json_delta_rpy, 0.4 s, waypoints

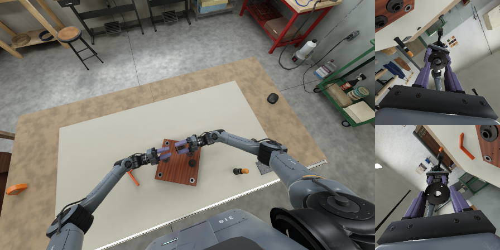R 370 -6 236, 0 100 1, -57 1 -82, 60. L 370 58 235, 0 -100 0, 69 0 72, 37. Base. Camera 213 -17 1023, 35 -11 -93, -30 -95 0

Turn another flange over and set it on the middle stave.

{"right": {"position": {"x": 0.1, "y": -0.1, "z": 0.1}, "grip": 0.59}, "left": {"position": {"x": 0.9, "y": -38.3, "z": 0.0}, "rotation": {"roll": -0.5, "pitch": 0.1, "yaw": 0.0}}}
